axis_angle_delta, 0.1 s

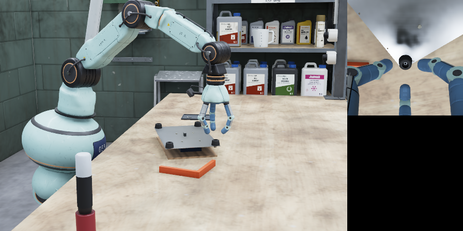R 525 -268 856, -1 -1 -100, 70 71 -1, 44, tips 0 -30 147, 26 15 147, -26 15 147. Base. Camera 685 -1849 1244, -18 96 -21, 98 18 -1

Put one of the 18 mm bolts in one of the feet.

position: 0.0 -0.1 0.2; rotation: 0.36 -0.90 0.26 0.8; gripper: 4.4; thumb: 0.0 -0.1 0.0; index: 0.1 0.1 0.0; middle: 0.0 0.0 0.0
base: 0.0 0.0 0.0
